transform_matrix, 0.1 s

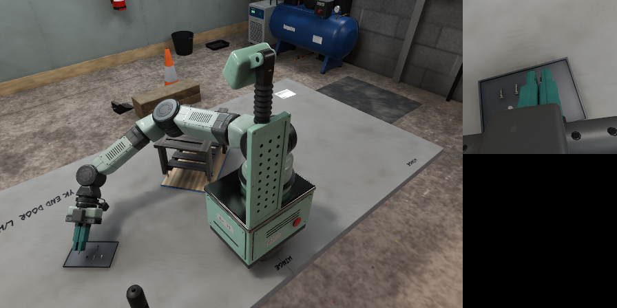R 295 481 806, -55 55 -63, 71 71 0, 6. Camera -491 473 1644, 63 -48 -61, -62 -79 -2
matrix: -0.449 0.708 -0.545 0.295 0.449 0.706 0.547 0.481 0.773 0.001 -0.635 0.806; gripper: 0.006

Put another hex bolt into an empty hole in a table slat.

matrix: -0.475 0.717 -0.510 0.304 0.491 0.697 0.523 0.452 0.730 -0.002 -0.683 0.838; gripper: 0.000
